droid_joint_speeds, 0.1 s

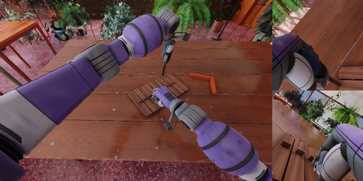R joints 58 33 -55 108 18 -27 24, 521 32 27, 39 38 -84, 59 59 54, 0, tips 21 44 81, 18 47 124, 6 44 74, -10 40 66. L joints 105 5 -57 49 41 -71 28, 720 13 144, -4 0 -100, -99 16 4, 27, tips 14 -27 123, 21 -70 125, 4 -68 124, -12 -68 122. Torso joints 365. Base. Head 17 50. Camera 178 23 480, 61 19 -77, 29 -96 0

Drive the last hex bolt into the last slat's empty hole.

[0.00, 0.00, 0.00, 0.00, 0.00, 0.00, 0.00, 1.00, 0.000, 0.000, 0.000, 0.000, 0.000, 0.000, 0.000, 0.000, 0.000, 0.000, 0.000, 0.000, 0.00, 0.00, 0.00, 0.00, 0.00, 0.00, 0.00, 0.87, 0.000, 0.000, 0.000, 0.000, 0.000, 0.000, 0.000, 0.000, 0.000, 0.000, 0.000, 0.000, 0.000, 0.000, 0.000, 0.00, 0.00, 0.00]
